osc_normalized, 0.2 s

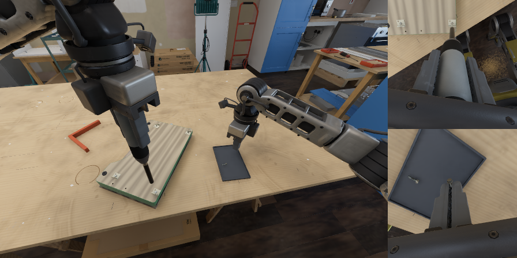R 487 -120 58, 0 0 -100, 84 -54 0, 2. L 308 124 266, 0 0 -100, -50 -86 0, 32. Base. Head 4 42. Camera 124 6 454, 74 5 -67, 7 -100 0

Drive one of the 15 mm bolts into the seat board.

[-0.001, 0.017, 0.050, 0.028, -0.012, 0.000, 1.00, 0.020, -0.005, 0.051, 0.000, 0.000, 0.000, 1.00, 0.000, 0.000, 0.000, 0.000, 0.000]
